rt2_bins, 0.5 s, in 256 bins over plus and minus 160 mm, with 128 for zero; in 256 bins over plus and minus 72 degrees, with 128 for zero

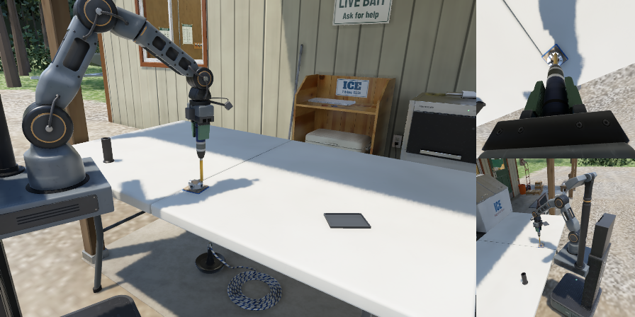R 501 -10 199, -1 1 -100, 0 -100 -1, 33. Base. Camera 25 -971 475, 52 79 -32, 84 -55 0

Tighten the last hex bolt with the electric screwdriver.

0 128 128 127 128 128 128 254 128 128 128
